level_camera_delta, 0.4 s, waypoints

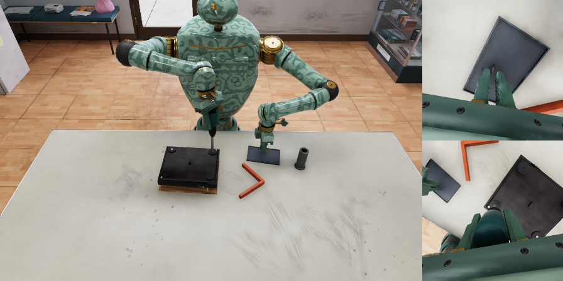R 7 758 921, 17 97 -17, -72 0 -70, 37. L 236 959 987, 0 100 1, 8 1 -100, 11. Base. Camera 991, 0 68 74, 100 0 0

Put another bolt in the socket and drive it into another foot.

R500501503500500500490 L500500501 B500500500
